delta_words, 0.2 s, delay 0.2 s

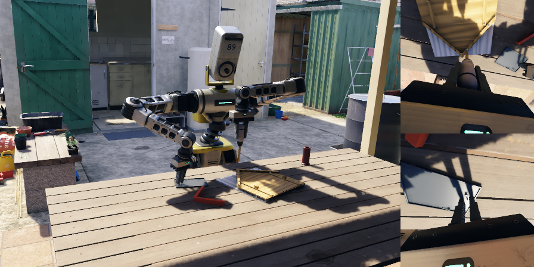R -77 642 1599, -17 97 18, -72 0 -70, 11. L 203 453 1706, 0 100 0, -91 0 -41, 32. Base. Camera 666, 1 25 97, 100 -3 0

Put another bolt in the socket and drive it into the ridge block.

R left 1 down 5 near 1 tipaway 0 L up 1 close 10 B500500500
